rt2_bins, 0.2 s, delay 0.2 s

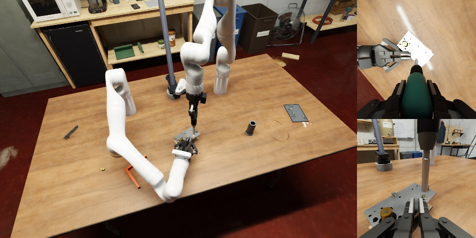R 454 -27 68, -84 51 -18, 52 85 0, 6. L 420 11 253, 0 0 -100, -87 50 0, 36. Camera 1001 -186 923, -64 13 -76, 26 96 -5

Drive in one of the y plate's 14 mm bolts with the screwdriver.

0 128 128 128 128 128 128 230 128 127 124 128 128 128 255
